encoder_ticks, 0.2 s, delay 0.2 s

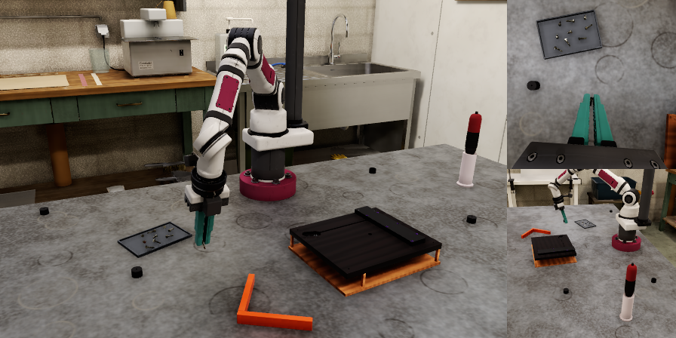R joints 37 53 77 -34 75 -54, 324 -300 60, -29 -3 -96, -6 100 -1, 6. Camera 1182 -538 537, -87 36 -34, 38 92 0
2464,2646,2927,1666,2899,1435,6

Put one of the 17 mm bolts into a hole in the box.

2269,2662,2912,1526,2990,1344,0
